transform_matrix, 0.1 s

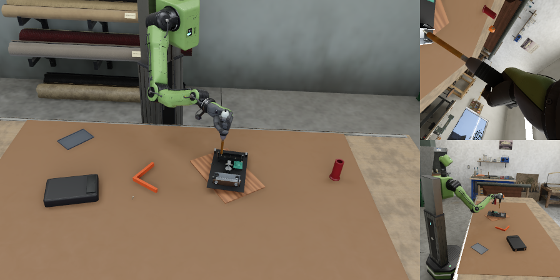R 692 -415 1063, 64 -77 -6, 77 64 -4, 0, tips 35 64 103, 20 38 67, 5 37 67, -10 35 60. Base. Camera 1447 -1411 1953, -51 62 -60, 75 66 4
matrix: -0.069 0.768 0.636 0.692 0.025 0.639 -0.769 -0.415 -0.997 -0.037 -0.063 1.063; gripper: 0.000; thumb: 0.035 0.064 0.103; index: 0.020 0.038 0.067; middle: 0.005 0.037 0.067; ring: -0.010 0.035 0.060
base: 0.000 0.000 0.000

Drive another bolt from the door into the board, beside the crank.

matrix: -0.070 0.740 0.669 0.714 0.022 0.672 -0.740 -0.372 -0.997 -0.037 -0.063 1.062; thumb: 0.034 0.065 0.102; index: 0.020 0.045 0.058; middle: 0.005 0.047 0.059; ring: -0.010 0.044 0.052
base: 0.000 0.000 -0.017
